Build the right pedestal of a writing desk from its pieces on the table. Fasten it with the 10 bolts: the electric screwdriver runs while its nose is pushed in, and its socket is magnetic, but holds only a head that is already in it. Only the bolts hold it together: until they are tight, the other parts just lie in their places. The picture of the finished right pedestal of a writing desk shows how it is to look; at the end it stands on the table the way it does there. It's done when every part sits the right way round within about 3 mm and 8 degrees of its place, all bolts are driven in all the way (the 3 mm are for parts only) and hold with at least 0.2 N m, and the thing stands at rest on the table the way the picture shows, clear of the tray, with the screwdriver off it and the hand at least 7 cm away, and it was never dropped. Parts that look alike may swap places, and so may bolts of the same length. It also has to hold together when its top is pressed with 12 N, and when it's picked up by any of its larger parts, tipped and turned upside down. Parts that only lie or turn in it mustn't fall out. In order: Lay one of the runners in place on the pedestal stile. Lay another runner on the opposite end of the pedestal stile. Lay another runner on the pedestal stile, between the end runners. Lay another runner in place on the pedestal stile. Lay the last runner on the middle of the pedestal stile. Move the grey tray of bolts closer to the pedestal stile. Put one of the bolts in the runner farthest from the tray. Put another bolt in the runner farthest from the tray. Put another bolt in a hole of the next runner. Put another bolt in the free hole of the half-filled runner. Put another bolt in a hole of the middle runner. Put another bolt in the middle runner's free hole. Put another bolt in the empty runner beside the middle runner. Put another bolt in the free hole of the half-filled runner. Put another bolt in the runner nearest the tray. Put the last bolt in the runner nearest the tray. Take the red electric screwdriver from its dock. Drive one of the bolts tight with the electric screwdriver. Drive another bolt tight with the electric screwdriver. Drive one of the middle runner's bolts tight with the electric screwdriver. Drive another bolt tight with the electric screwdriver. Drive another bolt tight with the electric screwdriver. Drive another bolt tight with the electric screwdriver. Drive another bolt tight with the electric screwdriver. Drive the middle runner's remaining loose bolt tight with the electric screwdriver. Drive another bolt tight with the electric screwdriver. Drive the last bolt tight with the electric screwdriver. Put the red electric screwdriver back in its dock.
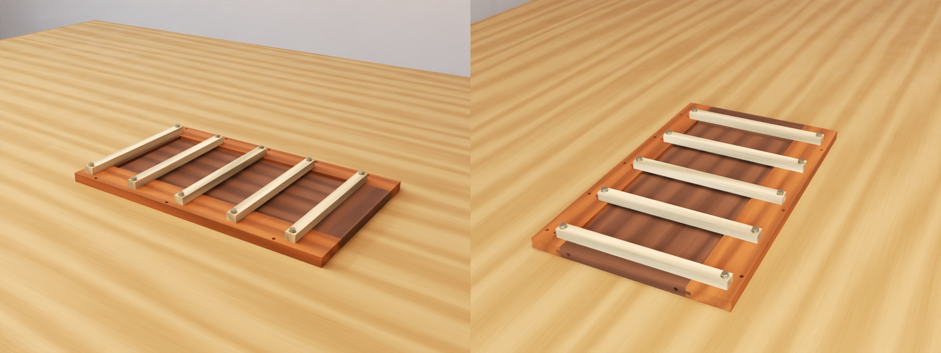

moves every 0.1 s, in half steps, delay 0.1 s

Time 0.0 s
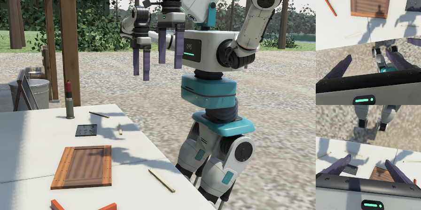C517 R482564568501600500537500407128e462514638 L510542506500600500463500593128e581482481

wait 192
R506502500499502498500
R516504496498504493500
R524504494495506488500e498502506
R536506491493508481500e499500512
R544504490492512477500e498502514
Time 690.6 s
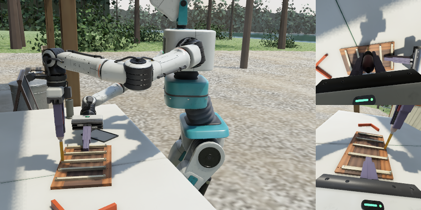C517 R431628515514546412401500485000e467578630 L416603491501600500484501599030e485544466

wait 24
L498510499
L498506499
L498502499
L498496499
L498490499
L497482503
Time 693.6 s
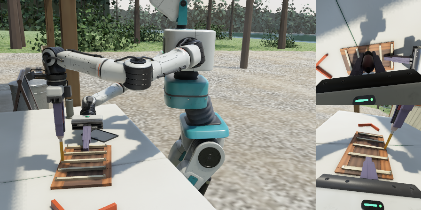C517 R431628515514546412401500485000e467578630 L416602491502600499484501599030e485544466

L496478513
L495488526
L490492541
L490496551
L489500553
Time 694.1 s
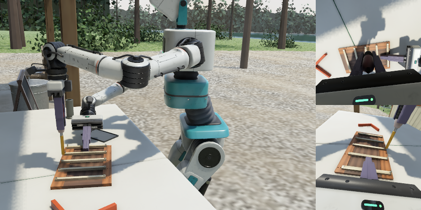C517 R431628515514546412401500485000e467578630 L415597497502600500484500599030e482543468

L492506543
L494508527
L497510512
L497510503502500501500
L498510501
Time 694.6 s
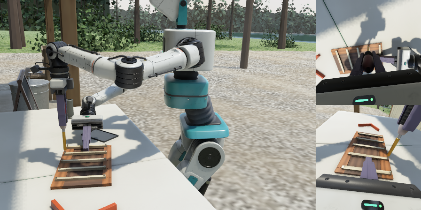C517 R431628515514546412401500485000e467578630 L414598507502600500484501599030e478544472

L498506499
L499504498
L499504498
hold
hold
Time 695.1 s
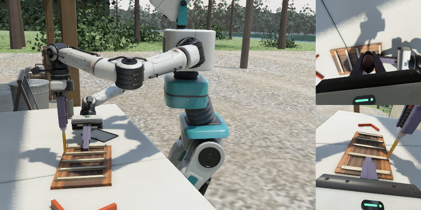C517 R431628515514546412401500485000e467578630 L414600507501600500484500599030e478545472

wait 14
L499504498
L499504496
hold
L501502498
L499502502
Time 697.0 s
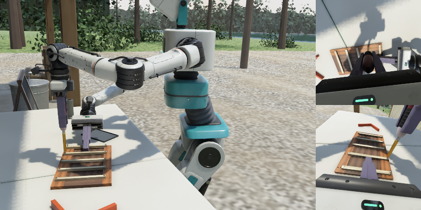C517 R431628515514546412401500485000e467578630 L414600507501600501484500599030e478545472

L497502503
L495502503
L494502500
L494502498
L495502495
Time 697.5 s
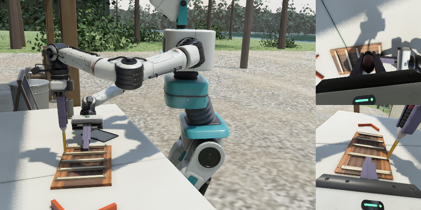C517 R431628515514546412401500485000e467578630 L413600508501600500484500599030e478545472

L499502496
L501504498
L500508500
L498514499
hold
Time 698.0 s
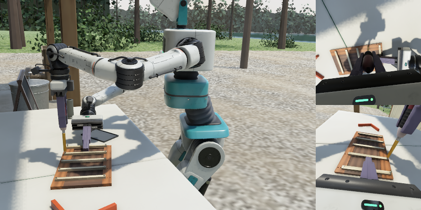C517 R431628515514546412401500485000e467578630 L414600507501600500484500599030e478545472

L498512499
hold
hold
L498502499
L498498499
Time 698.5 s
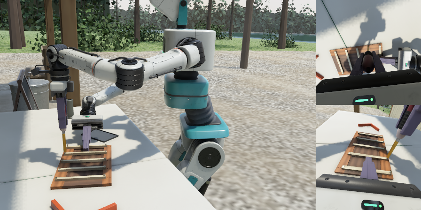C517 R431628515514546412401500485000e467578630 L413601507501600500484500599030e478545472

L498498499
hold
hold
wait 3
L498502499
hold
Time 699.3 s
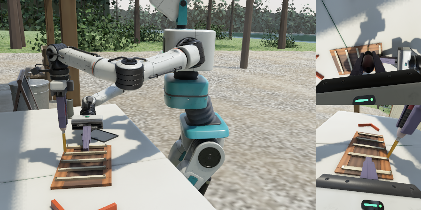C517 R431628515514546412401500485000e467578630 L413600507501600500484500599030e478545472

L498506499
L498508499
L498508499
L498512499
L498514499
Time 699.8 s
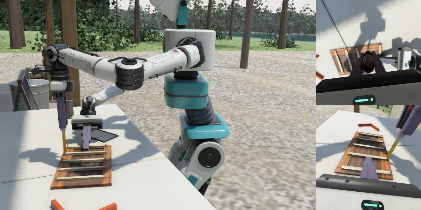C517 R431628515514546412401500485000e467578630 L413600507501600500484500599030e478545472

hold
L498512499
hold
hold
hold
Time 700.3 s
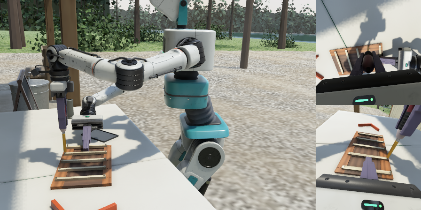C517 R431628515514546412401500485000e467578630 L413601507501600500484500599030e478545472

L498512499
hold
hold
hold
L498512499
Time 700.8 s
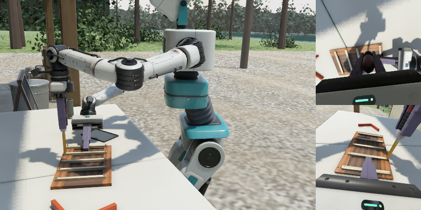C517 R431628515514546412401500485000e467578630 L413601507501600500484500599030e478546472

hold
hold
hold
hold
L498512499
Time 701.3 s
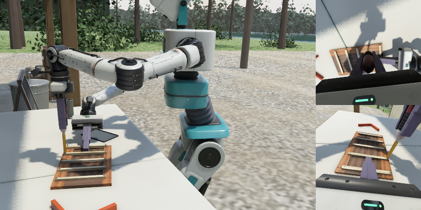C517 R431628515514546412401500485000e467578630 L413601507501600500484500599030e478546472

hold
hold
hold
L498512499
hold
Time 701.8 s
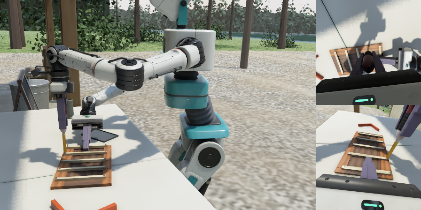C517 R431628515514546412401500485000e467578630 L413601507501600500484500599030e478546472

hold
L498512499
hold
L499512498
hold
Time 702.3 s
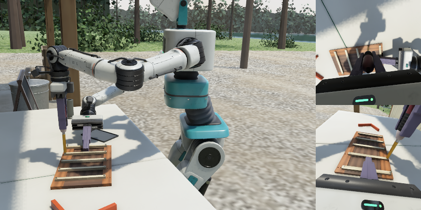C517 R431628515514546412401500485000e467578630 L413602507501600500484500599030e478546472

hold
L498512499
hold
L498514499
hold
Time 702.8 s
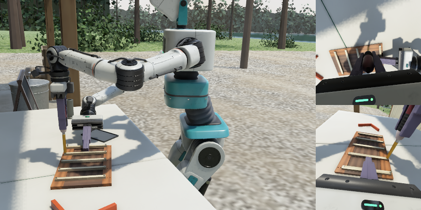C517 R431628515514546412401500485000e467578630 L413602507501600500484500599030e478546472

hold
hold
hold
hold
hold
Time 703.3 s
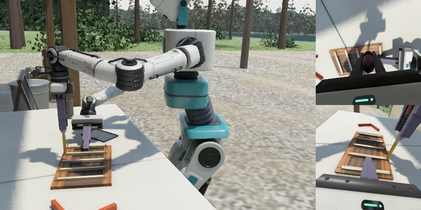C517 R431628515514546412401500485000e467578630 L413602507501600500484500599030e478546472

hold
L498514499
hold
hold
hold
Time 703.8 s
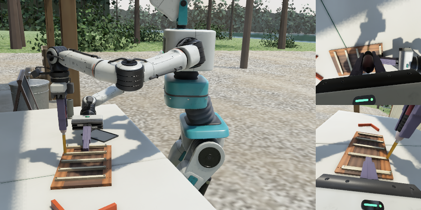C517 R431628515514546412401500485000e467578630 L413602507501600500484500599030e478546472

hold
hold
hold
L498514499e503496497
hold
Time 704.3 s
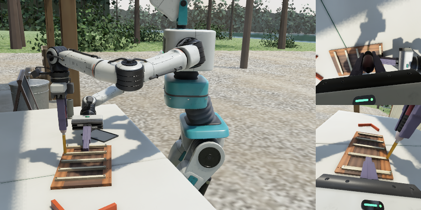C517 R431628515514546412401500485000e467578630 L413602507501600500484500599030e478546472

hold
hold
hold
hold
hold
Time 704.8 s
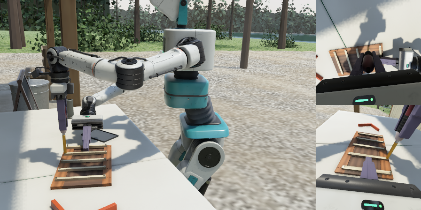C517 R431628515514546412401500485000e468577630 L413602507501600500484500599030e478545472

hold
hold
hold
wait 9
L498510499
L498506499
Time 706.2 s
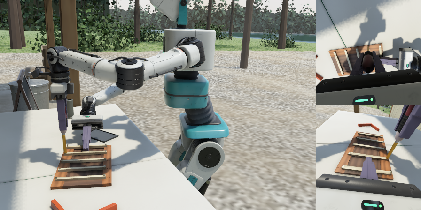C517 R431628515514546412401500485000e468577630 L414602507501600500484500599030e478545472

L498502499
L498496499
L498490499
L498484501
L497478512
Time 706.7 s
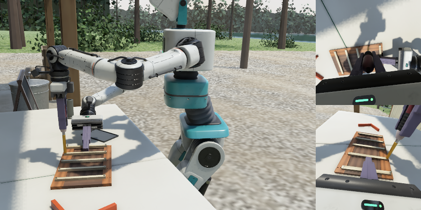C517 R431628515514546412401500485000e468577630 L413601507501600500484500599030e478545472

L495484524
L491490539
L488494551
L489500553
L491506545
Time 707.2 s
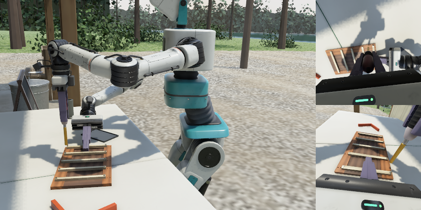C517 R431628515514546412401500485000e468577630 L412597517501600500484500599030e474544476

L494510529
L496510513
L496510505
L496508501
L496506499
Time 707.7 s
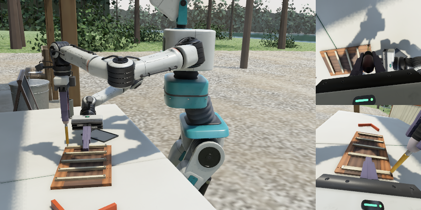C517 R431628515514546412401500485000e468577630 L411599523501600500484500599030e471545480

L499504498
hold
L499502498
hold
hold
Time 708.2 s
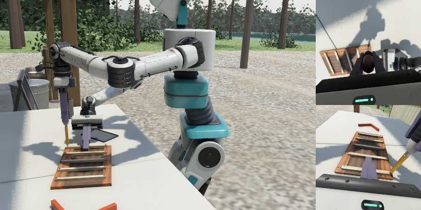C517 R431628515514546412401500485000e468577630 L411600523501600500484500599030e471545480

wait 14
L499502496
hold
L500502500
hold
L497502503499500498500
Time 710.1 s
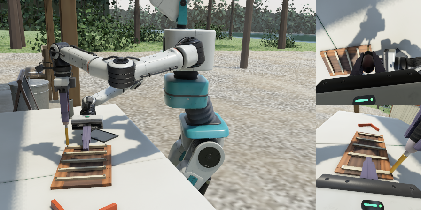C517 R431628515514546412401500485000e468577630 L411600523501600500484500599030e471545480

hold
L496502501
L496502499
L497502497502500501500
hold
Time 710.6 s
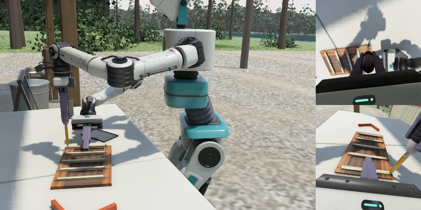C517 R431628515514546412401500485000e468577630 L411600523502600499484501599030e470545481

L499502498
L501504498
L498510499
L498514499
hold
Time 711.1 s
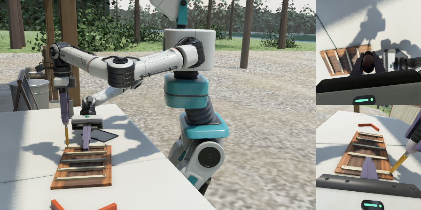C517 R431628515514546412401500485000e468577630 L411600523501600500484500599030e471545481

hold
hold
L498506499
L498500499
L499498498
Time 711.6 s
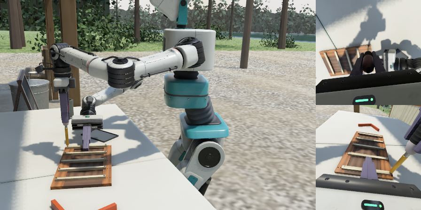C517 R431628515514546412401500485000e468577630 L411600523501600500484501599030e471546481

hold
hold
hold
L496500499
hold
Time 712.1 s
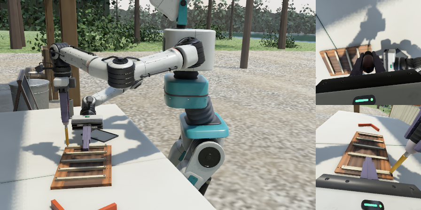C517 R431628515514546412401500485000e468577630 L411600523502600500484500599030e471546480

L498500499
hold
hold
hold
L499504498
L498508499
